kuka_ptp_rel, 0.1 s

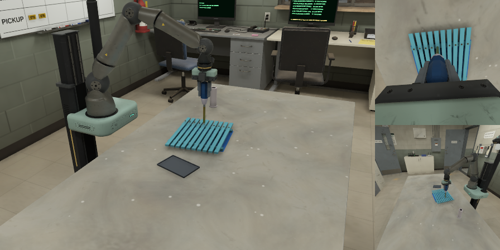R joints -30 27 -18 93 9 62 93, 549 155 184, 0 0 -100, 99 12 0, 33. Torso joints 432. Base. Camera 1155 -1228 725, -41 81 -42, 90 44 -2

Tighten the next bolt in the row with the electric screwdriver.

PTP_REL {A1 0.03, A2 0.14, A3 0.04, A4 0.16, A5 0.05, A6 -0.30, A7 -0.04}
GRIP(22.6)
